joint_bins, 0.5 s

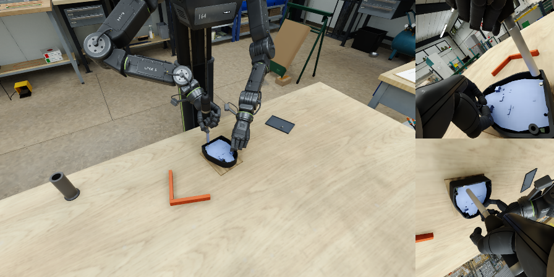R joints 20 60 -53 118 7 -42 -53, 506 -244 161, 89 -33 -31, 9 81 -58, 0, tips 38 49 87, 17 31 60, 5 32 59, -9 36 50, -18 32 46. L joints 34 -3 -60 56 26 -22 12, 529 -165 44, 15 -32 -93, -71 62 -33, 0, tips 15 -32 89, 15 -48 92, 6 -37 62, -8 -34 55, -18 -33 50. Torso joints 806. Base. Camera 947 -495 617, -63 34 -70, 49 87 -1

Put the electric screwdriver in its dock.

130 131 129 133 132 125 127 0 128 128 128 128 128 128 128 128 128 128 128 128 128 128 128 127 133 128 143 119 121 138 13 128 128 128 128 128 128 128 128 128 128 128 128 128 128 128 128 128 128 128
